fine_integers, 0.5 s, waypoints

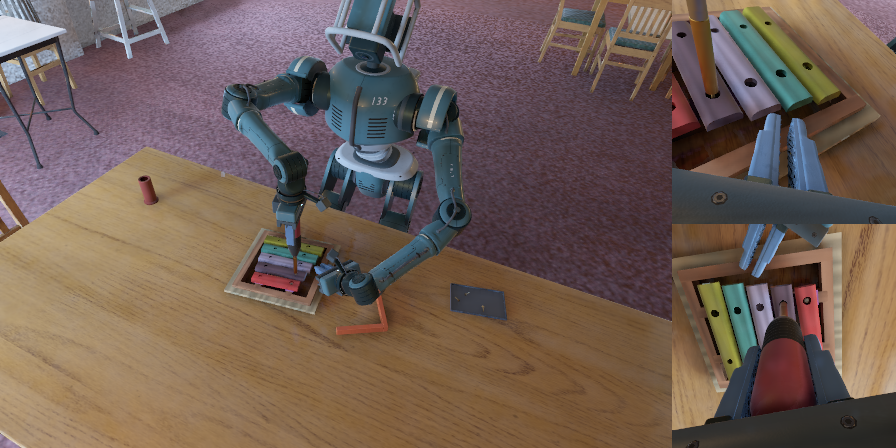R 519 2 950, -1 -1 -100, 97 26 -1, 35. L 475 61 805, -43 -77 -47, -87 49 0, 8. Base. Camera 1203 427 1718, -67 -30 -67, -43 90 3
51940,207,95015,19102,24910,-236,3492,47523,6089,80539,10721,-18375,6409,835,0,0,0

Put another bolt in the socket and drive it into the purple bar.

51920,220,94425,19099,24898,-227,0,47400,5989,79815,10726,-18383,6420,917,-1,-2,0
